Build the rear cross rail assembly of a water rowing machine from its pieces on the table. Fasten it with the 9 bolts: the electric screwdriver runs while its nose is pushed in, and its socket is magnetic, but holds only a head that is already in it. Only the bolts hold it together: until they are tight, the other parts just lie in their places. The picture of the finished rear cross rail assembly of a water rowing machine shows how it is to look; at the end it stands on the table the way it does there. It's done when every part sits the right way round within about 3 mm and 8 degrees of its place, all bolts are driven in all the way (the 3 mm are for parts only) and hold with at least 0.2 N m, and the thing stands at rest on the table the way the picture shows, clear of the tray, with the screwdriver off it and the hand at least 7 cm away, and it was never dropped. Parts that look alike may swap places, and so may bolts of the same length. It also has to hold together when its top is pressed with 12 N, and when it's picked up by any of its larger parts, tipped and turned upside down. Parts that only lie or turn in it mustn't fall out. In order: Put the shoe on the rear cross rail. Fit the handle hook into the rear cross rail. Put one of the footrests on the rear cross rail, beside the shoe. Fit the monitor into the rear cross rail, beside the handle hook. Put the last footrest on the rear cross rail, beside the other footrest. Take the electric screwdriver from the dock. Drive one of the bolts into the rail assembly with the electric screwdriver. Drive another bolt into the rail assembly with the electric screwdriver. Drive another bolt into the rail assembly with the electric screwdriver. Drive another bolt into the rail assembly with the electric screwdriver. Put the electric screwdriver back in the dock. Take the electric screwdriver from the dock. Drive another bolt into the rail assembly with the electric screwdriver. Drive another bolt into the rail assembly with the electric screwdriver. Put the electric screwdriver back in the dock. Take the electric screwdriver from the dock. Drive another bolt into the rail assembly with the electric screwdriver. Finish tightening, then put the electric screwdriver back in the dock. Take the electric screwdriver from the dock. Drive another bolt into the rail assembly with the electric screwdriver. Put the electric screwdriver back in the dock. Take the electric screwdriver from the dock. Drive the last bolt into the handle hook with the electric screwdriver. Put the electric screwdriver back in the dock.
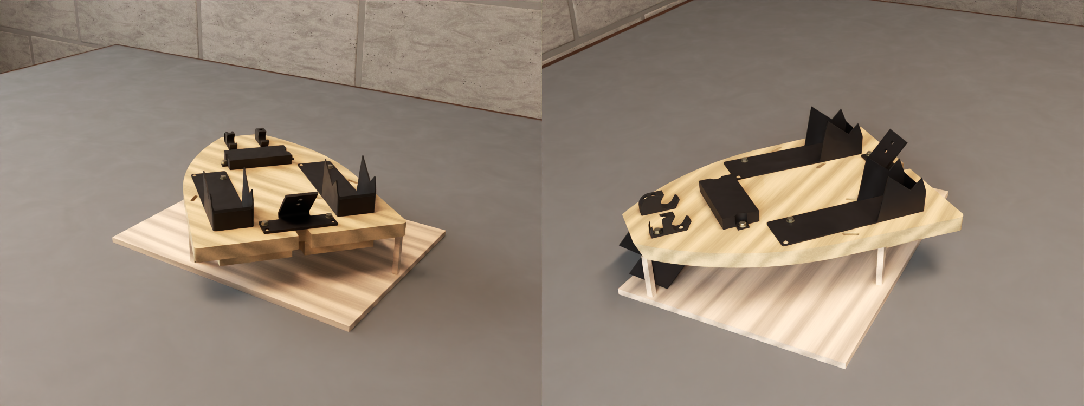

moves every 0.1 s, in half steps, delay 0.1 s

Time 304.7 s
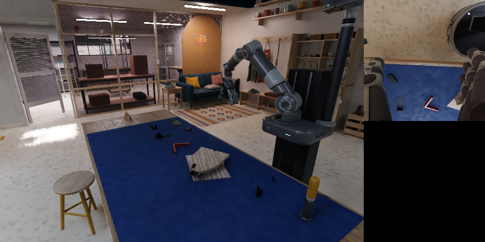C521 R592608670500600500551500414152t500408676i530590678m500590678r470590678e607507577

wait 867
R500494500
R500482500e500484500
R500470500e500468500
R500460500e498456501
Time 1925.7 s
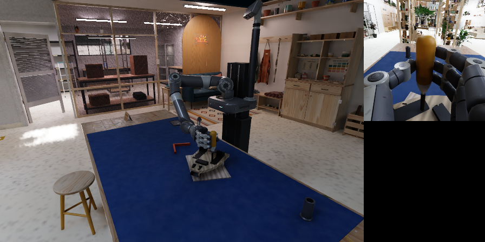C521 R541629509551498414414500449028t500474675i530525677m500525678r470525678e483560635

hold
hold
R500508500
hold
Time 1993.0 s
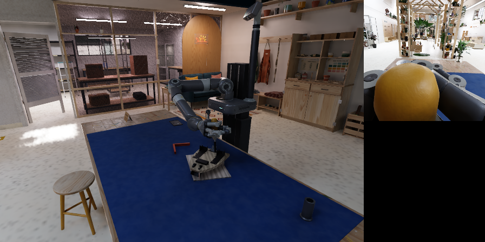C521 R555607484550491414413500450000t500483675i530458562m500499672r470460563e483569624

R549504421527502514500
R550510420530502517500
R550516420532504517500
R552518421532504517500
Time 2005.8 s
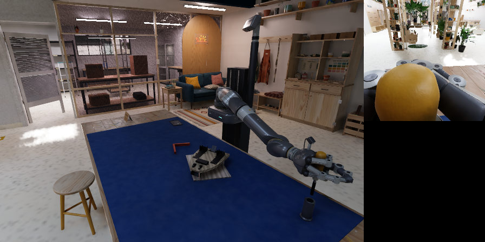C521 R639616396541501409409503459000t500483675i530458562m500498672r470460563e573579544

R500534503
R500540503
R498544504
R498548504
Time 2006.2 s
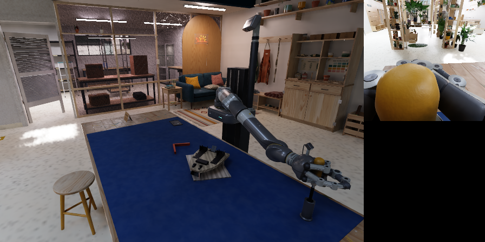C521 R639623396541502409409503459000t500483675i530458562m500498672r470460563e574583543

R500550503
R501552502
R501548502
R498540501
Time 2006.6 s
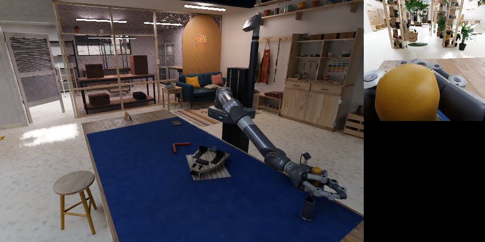C521 R639636397542502409409503459000t500483675i530458562m500498672r470460563e577594543

R497526500
R500518500
R501512502
R501508502
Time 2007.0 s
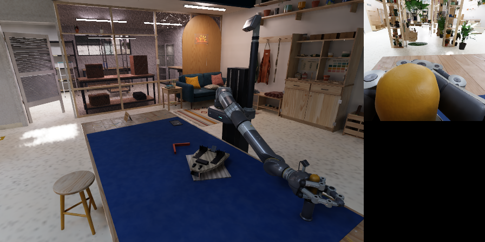C521 R639642397542501409409503459000t500483675i530458562m500498672r470460563e578598543

Rt500533486
R498502501
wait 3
R498500501
hold
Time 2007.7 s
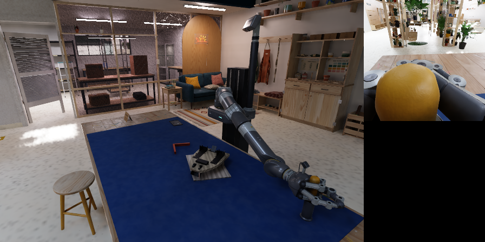C521 R639643396541502409409503459000t500483675i530458562m500498672r470460563e579599543

hold
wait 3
R498500501499500498500t500518493i500527468r500526463
Rt500509498i500510478m500471366r500514474
Rt500492505i500490522m500449411r500488515
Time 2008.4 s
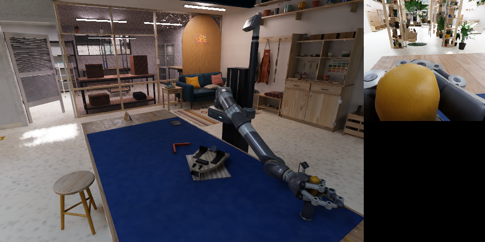C521 R639643396541501409409504459000t500476677i530457563m500491664r470459563e579600543

Rt500462507i500508582m500473478r500502575
Rt500444500i500570618m500554559r500559616
Rt500461499i500640594m500619556r500642596
Rt500473495
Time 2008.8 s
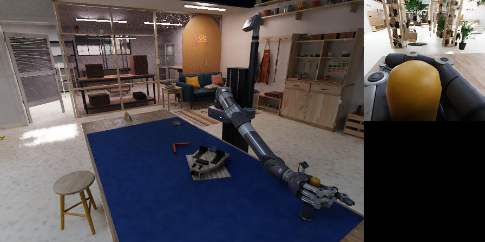C521 R639643396541501409409503459027t500433683i530478660m500483663r470472656e579599543

Rt500479493m500576503
R501500502t500481493i500529493
Rt500486494i500511496m500516495
Rt500497499
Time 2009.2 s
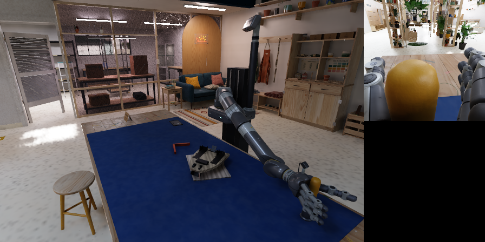C521 R639643396541501409409504459152t500404675i530588680m500583681r470589679e579599543

Rt500503501
hold
hold
R500500503
R498500510498500501500
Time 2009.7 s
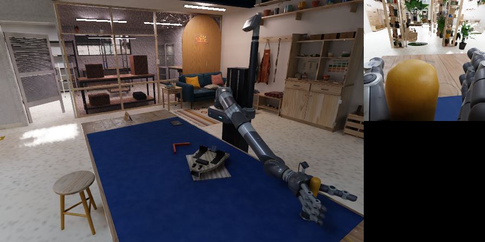C521 R639643397541501409409503459152t500407676i530590678m500590678r470590678e579599543

R494498518
R490496526e463478499
R490496535497500500500
R486500540496498501500
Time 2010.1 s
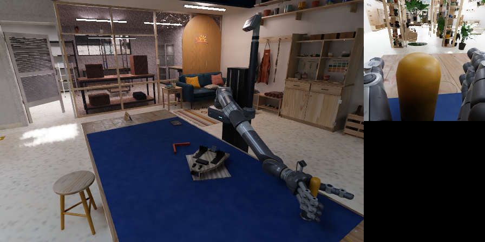C521 R638643401541500409409503459152t500407676i530590678m500590678r470590678e571594543

R486504543t500508500i500492500m500492500r500492500
R483500542497500500500t500512500i500488500m500488500r500488500
R485498541496500501500t500511500i500489500m500489500r500489500
R488500539t500509499i500490499m500490499r500490499
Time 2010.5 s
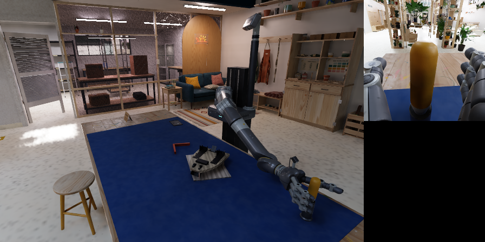C521 R634643411541499409409501459141t500416677i530581679m500581679r470580679e563587544

R490500535497498500500t500508499i500490499m500489499r500490499
R492498528t500507500i500489500m500489500r500489500
R492500519497500500500t500507500i500488500m500488500r500488500
R497500515t500507500i500488500m500487500r500488500
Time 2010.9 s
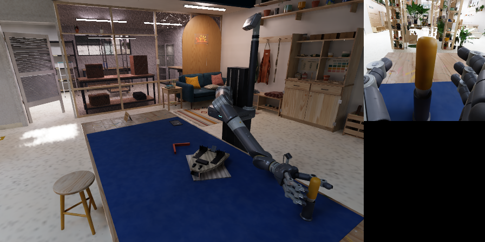C521 R632643418541497409409500458120t500425676i530568678m500568678r470568678e558584545

R499500511t500508500i500488500m500488500r500488500
R498498507t500508500i500488500m500488500r500488500
Rt500509499i500488500m500488500r500488500
R498498501t500510500i500495500m500495500r500495500
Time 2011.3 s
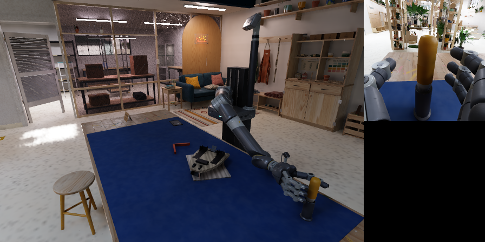C521 R632643420541497409409500459097t500433676i530554678m500553678r470553678e557583545

Rt500511500i500495500m500495500r500495500
Rt500511500i500496500m500497500r500496500
Rt500511500
R500500500t500499500i500499500r500499500
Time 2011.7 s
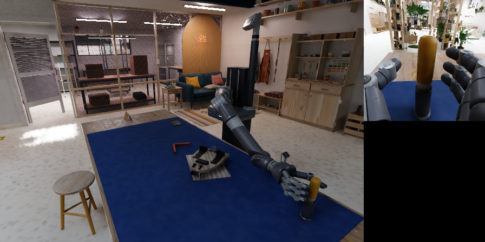C521 R631643420541496409409500459079t500445676i530547678m500547678r470547678e557583545

Rt500506500i500495500m500494500r500495500
Rt500515498i500490499m500490499r500491499
Rt500524496i500487498m500487498r500487498
Ri500492499m500492499r500492499
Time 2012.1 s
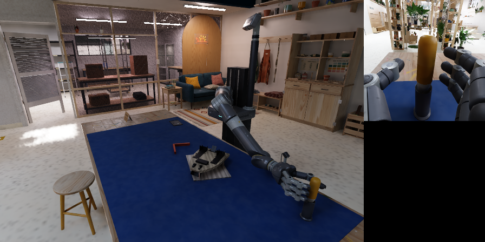C521 R631643420541496409409500459062t500454676i530540678m500540678r470541678e557583545

Rt500494501i500508501m500508501r500507501
hold
Ri500509501
hold
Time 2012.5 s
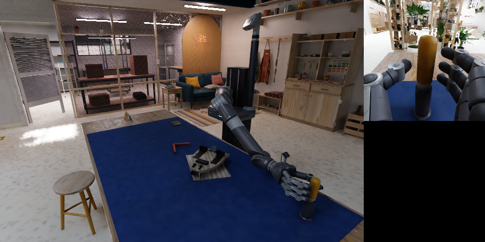C521 R631643420541496409409500459060t500459675i530542678m500542678r470542678e557583545

hold
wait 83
Rt500505500i500495500m500495500r500495500
R501500494508500501500
R501500492514500501500t500511500i500490500m500490500r500490500
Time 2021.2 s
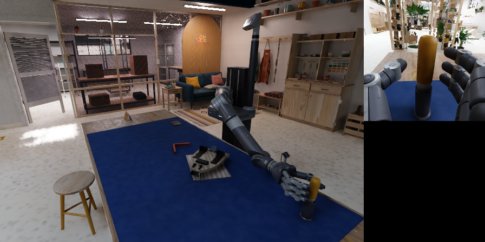C521 R632644420542497409409500458066t500454676i530543678m500544678r470543678e557582545

R499498496510500500500t500504500i500498500m500498500r500498500
R500500500t500513498i500493499m500493499r500493499
Rt500523493i500488497m500488497r500488497
Rt500528492i500484497m500484497r500484497
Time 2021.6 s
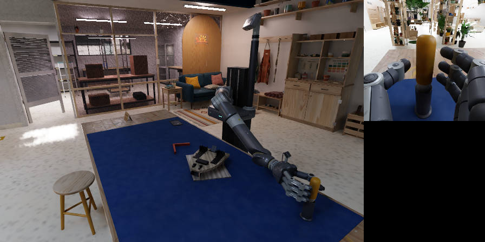C521 R632644419541503409409503459049t500464675i530536678m500537678r470536678e557580546

Rt500522493i500486497m500486497r500486497
Rt500489504i500503502m500503502r500504502
Rt500487504m500504502
Rt500486504i500504502m500505502r500505502
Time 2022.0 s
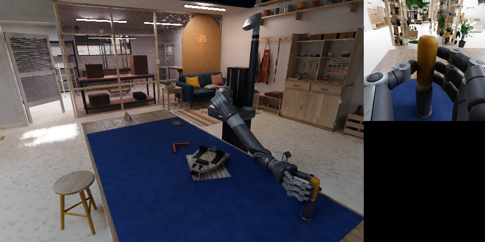C521 R632643419541503409409503459034t500473674i530530677m500530677r470529677e557580546

Rt500492502i500502501m500502501
Rt500499500r500501500
Ri500499500m500499500r500499500
Rt500503499
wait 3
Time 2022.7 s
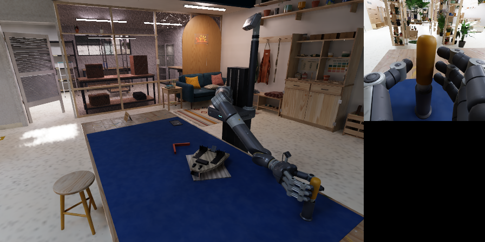C521 R632643419541503409409503459043t500466676i530532678m500532678r470532678e557580546

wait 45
Ri500498499m500499499r500499499
Rt500506499i500495499m500496499r500496499
Rt500514496i500492498m500492498r500492498
Rt500521493i500489497m500488497r500489497
Rt500518494i500490497r500490497
Rt500495502i500502501m500502501r500502501
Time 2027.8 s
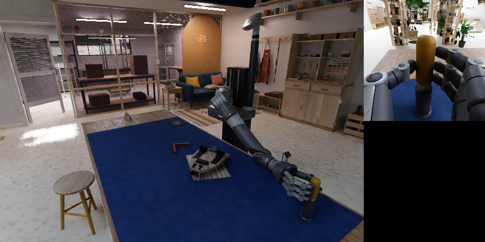C521 R632643419541503409409503459030t500474674i530527677m500527677r470527677e557580546

Rt500501501i500499501m500499501r500500501
Rt500512497i500494499m500494499r500494499
Rt500523491i500487496m500488496r500488496
Rt500523491i500487496m500487496r500487496
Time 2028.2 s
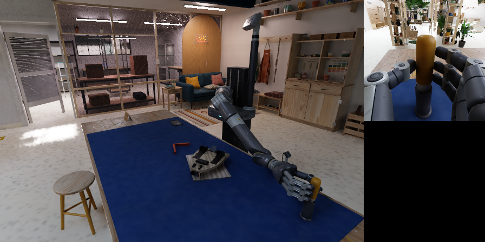C521 R632643419541503409409503459029t500474674i530526678m500526677r470527677e557580546

Rt500524491i500486496m500486496r500486496
Rt500523491
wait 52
Rt500524490
hold
hold
hold
hold
hold
hold
hold
hold
hold
hold
hold
Rr500487497
hold
hold
hold
hold
hold
hold
Rr500487496
hold
hold
hold
hold
hold
hold
hold
hold
hold
hold
hold
hold
hold
hold
hold
hold
hold
hold
hold
hold
R498498501
R498494501498500501500
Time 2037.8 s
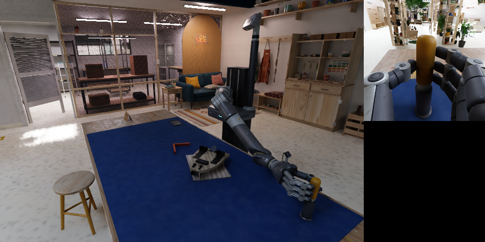C521 R632643419541503409409503459029t500474674i530526678m500526678r470526678e557580546

R500488503496500501500
R498478504494500499500
R499472506494500499500
R499470506493500501500
